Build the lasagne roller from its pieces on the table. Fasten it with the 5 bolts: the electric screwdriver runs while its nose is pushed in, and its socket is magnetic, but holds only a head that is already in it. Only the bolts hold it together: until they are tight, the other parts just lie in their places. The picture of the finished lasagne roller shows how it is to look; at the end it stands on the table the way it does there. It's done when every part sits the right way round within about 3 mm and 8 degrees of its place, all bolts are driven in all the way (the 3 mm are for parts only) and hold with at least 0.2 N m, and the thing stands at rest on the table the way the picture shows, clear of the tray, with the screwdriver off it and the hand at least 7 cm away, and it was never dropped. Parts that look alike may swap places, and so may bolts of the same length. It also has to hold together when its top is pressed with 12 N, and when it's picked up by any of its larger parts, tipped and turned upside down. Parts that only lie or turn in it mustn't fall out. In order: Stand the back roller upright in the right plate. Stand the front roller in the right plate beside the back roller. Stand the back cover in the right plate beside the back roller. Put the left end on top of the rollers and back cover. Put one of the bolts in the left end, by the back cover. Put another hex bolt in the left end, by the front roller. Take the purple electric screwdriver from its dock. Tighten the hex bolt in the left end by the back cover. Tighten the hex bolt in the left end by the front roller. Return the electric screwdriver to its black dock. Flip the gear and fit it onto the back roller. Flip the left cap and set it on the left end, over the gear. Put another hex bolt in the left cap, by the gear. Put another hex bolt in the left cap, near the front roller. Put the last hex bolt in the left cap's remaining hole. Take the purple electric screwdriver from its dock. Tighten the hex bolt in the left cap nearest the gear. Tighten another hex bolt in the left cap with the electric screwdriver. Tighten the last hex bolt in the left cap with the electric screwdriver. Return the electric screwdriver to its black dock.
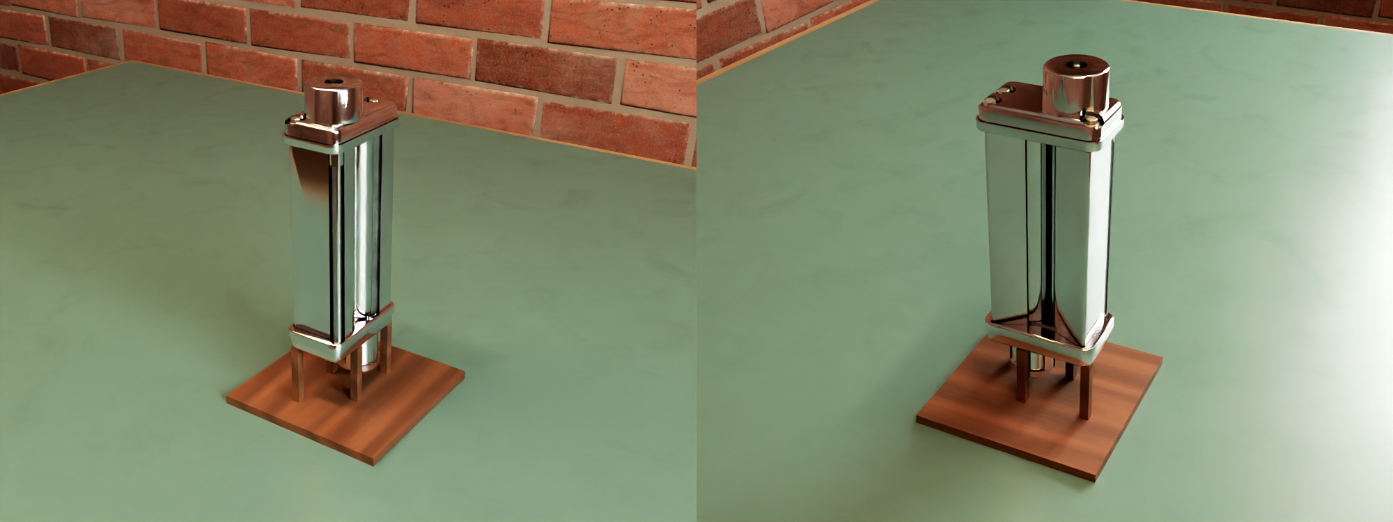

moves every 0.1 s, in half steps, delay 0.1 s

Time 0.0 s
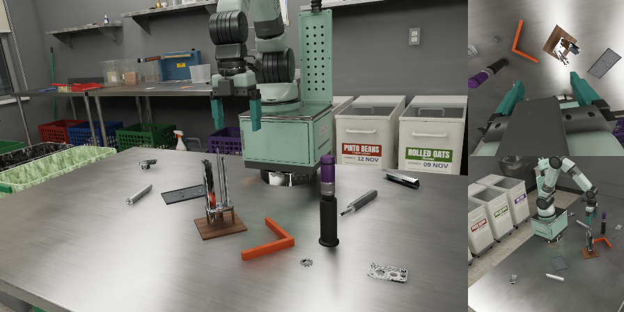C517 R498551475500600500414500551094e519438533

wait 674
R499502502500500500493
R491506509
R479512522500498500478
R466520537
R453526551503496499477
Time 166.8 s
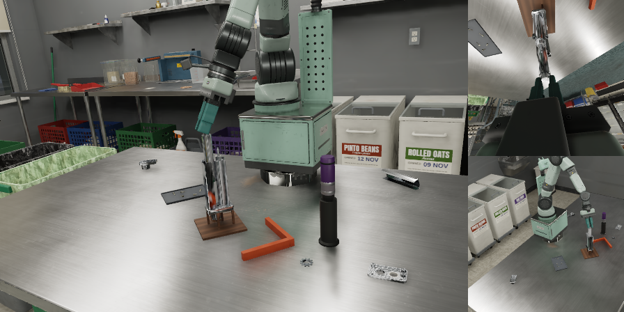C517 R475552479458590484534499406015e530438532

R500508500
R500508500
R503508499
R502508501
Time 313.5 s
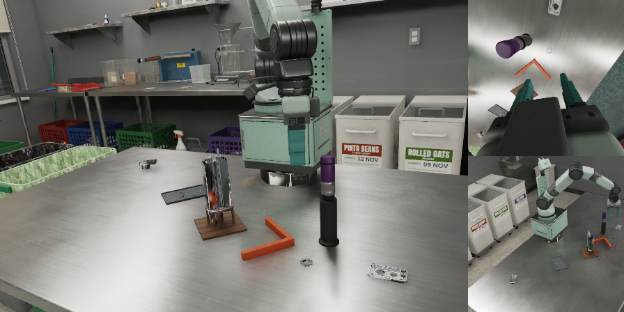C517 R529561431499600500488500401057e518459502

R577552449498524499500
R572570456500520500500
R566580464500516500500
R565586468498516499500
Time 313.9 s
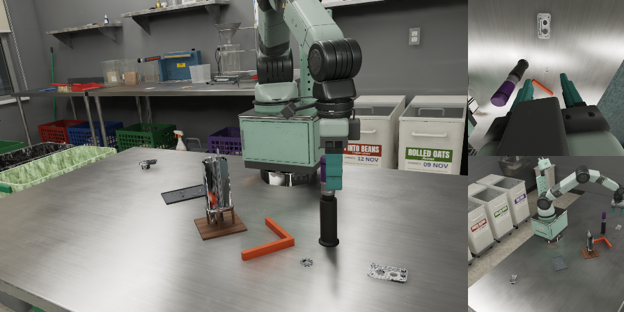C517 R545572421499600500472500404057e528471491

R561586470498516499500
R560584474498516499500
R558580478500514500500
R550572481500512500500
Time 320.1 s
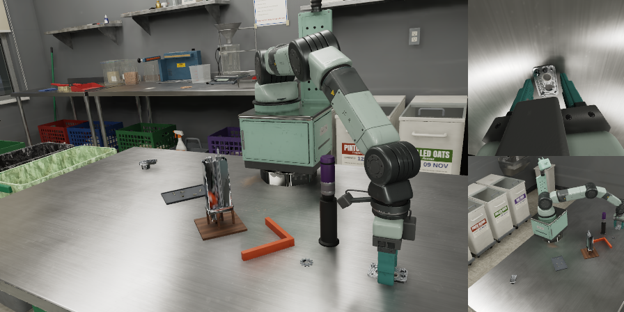C517 R567618412500600500454500411057e546512476

R500504500
R498504499
R500500500500500500460
R500500500500500500460
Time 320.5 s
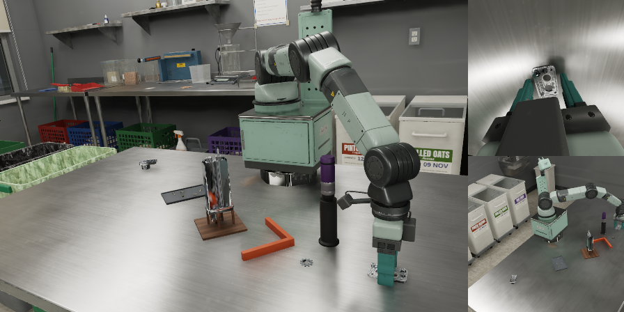C517 R567618412500600500454500411057e546513476

R500500500500500500460
hold
R500500500500500500460
R500500500500500500460
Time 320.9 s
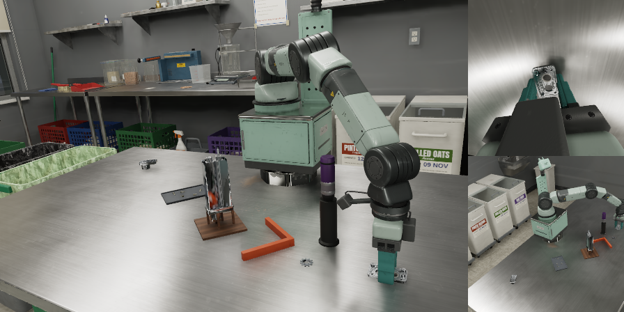C517 R567618412500600500454500411042e546513476

R500500500500500500490
R500500500500500500490
R500500500500500500490
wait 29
R500492500
R500478500
R493458501500506500500
R480436506500512500500
R463422514500520500500
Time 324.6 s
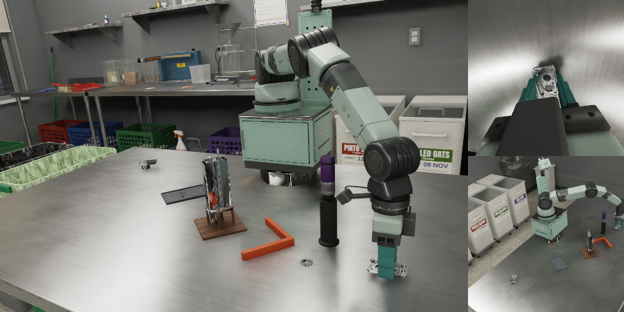C517 R566614412500600500453500412042e545509477

R452414518500526500500
R444408519500532500500
R442406518502532501500
R441406520502532501500
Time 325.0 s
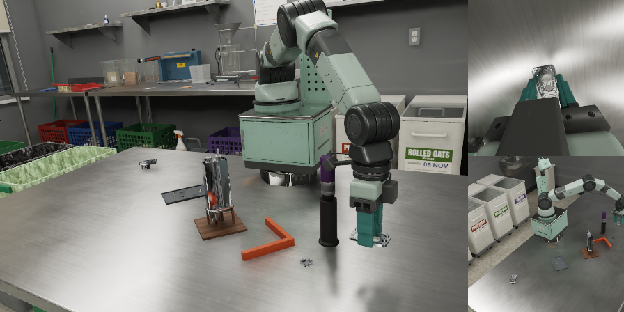C517 R557596416500600499438499421042e540491481

R444404523502532501500
R443408525500534500500
R440414526500538500500
R432422531500544500500
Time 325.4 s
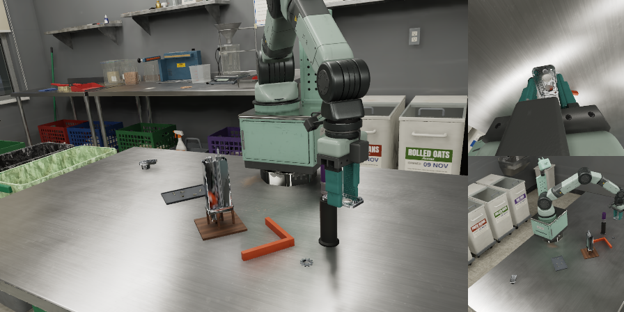C517 R545577420500600499421499438042e534474489

R424432538502548501500
R416450546502554501500
R412468551500558500500
R411482557500562500500
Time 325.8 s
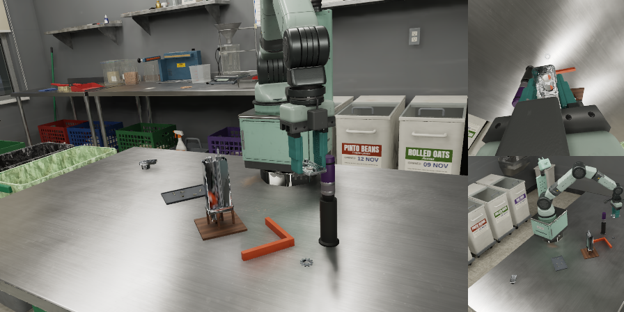C517 R530563428499600500405499469042e528461498

R417492559500562500500
R419496565502562501500
R420496567502560501500
R425496570500562500500
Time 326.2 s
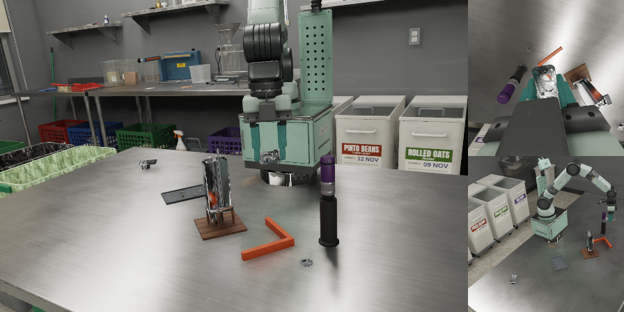C517 R512560441499600500401499514042e524454506

R432500568500562500500
R436502570500562500500
R438500571500562500500
R444498571500562500500
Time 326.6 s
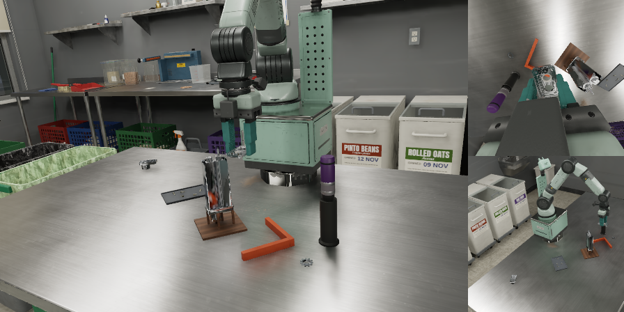C517 R497560455499600500417499555042e521449513

R450496574500562500500
R455494572500558500500
R463496563500548500500
R470498552502540501500
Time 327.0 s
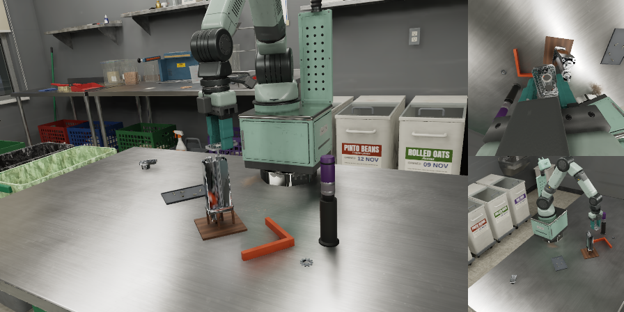C517 R487560470500600500448500586042e519445520

R478500539502530501500
R487510525500520500500
R492522512500510500500
R498530505
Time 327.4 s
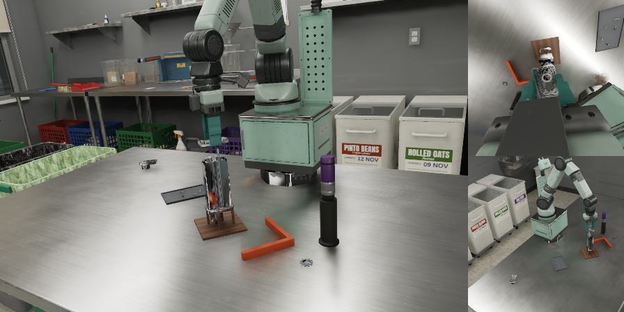C517 R482560479500600500470500595042e518443523

R500528500
R500524500
R500520500
R500514500
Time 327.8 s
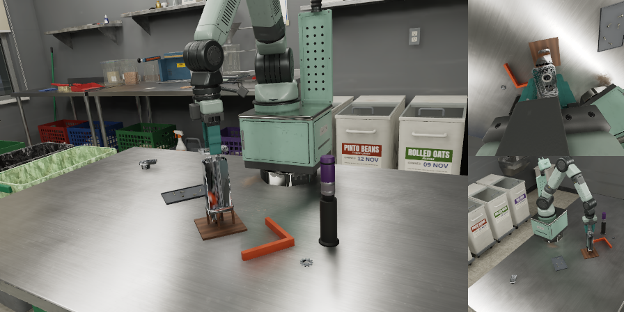C517 R481566480499600500471500596042e517445520

hold
hold
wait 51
R500502500
R500506500501500498500
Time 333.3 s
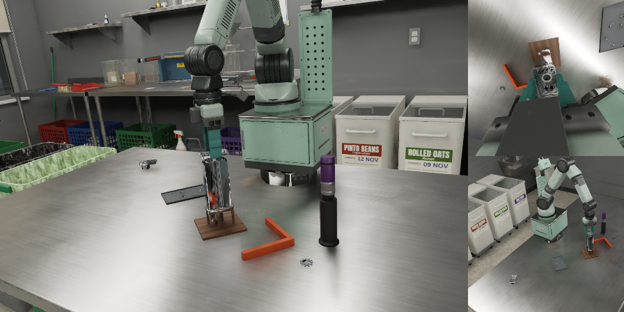C517 R481568480499600500471500596042e516446519

R502506501
R502504501
R500502500
hold
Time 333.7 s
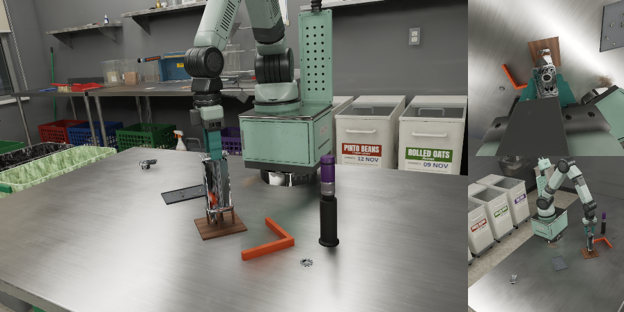C517 R482569480500600501471499596042e515447518

R499502497
R501502498
hold
hold
hold
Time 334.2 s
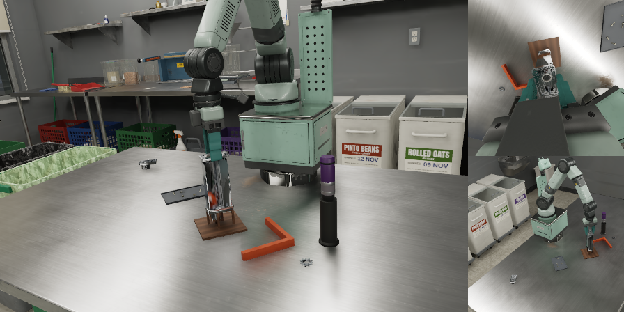C517 R481569479500600501471499596042e515447517

R500502500
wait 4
R502502501
R501502503
hold
R499504502
hold
R500506500
R500508500501502498500
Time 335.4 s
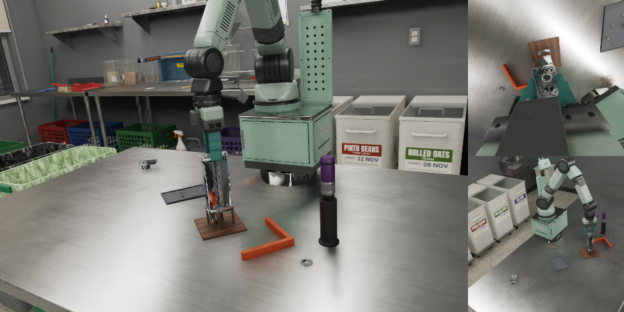C517 R481569480500600500471500596042e515447518

R500510500502502495500
R500500500500500500500
hold
hold
